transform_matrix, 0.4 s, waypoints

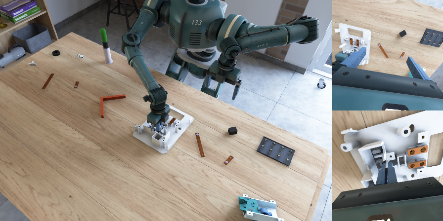R 491 109 40, 0 1 -100, -100 1 0, 4. L 330 311 266, 0 0 -100, 0 100 0, 110. Base. Camera 1106 577 1027, -55 -38 -75, -57 82 0
right matrix: -0.006 -1.000 -0.001 0.491 -1.000 0.006 0.007 0.109 -0.007 0.001 -1.000 0.040; gripper: 0.004
left matrix: -1.000 -0.001 0.000 0.330 -0.001 1.000 -0.001 0.311 0.000 -0.001 -1.000 0.266; gripper: 0.110
base: 0.000 0.000 0.000

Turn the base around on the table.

right matrix: -0.006 -1.000 -0.001 0.491 -1.000 0.006 0.007 0.108 -0.007 0.001 -1.000 0.040; gripper: 0.018
left matrix: -1.000 -0.002 0.000 0.329 -0.002 1.000 0.000 0.311 0.000 0.000 -1.000 0.266
